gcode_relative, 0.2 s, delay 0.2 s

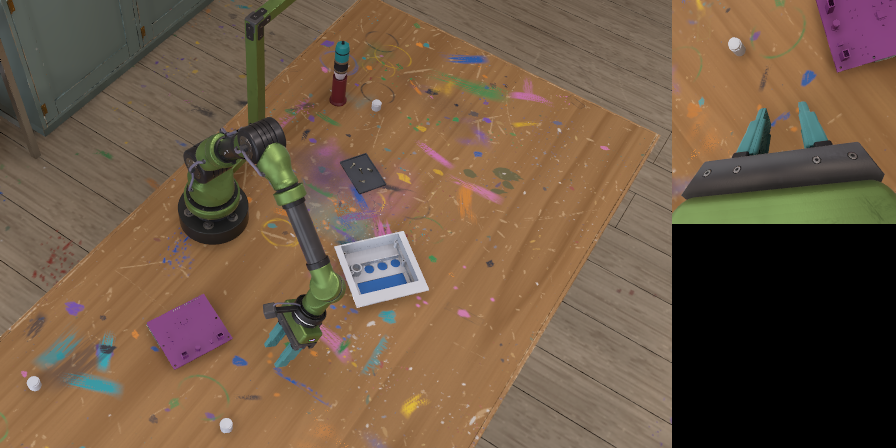R 369 -240 82, -24 -43 -87, -87 48 0, 41. Camera 841 -889 1657, -29 51 -81, 83 56 6

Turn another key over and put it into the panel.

G91 G1 X-3.0 Y-40.1 Z-0.7 A-3.9 B1.7 C1.3 S40.9
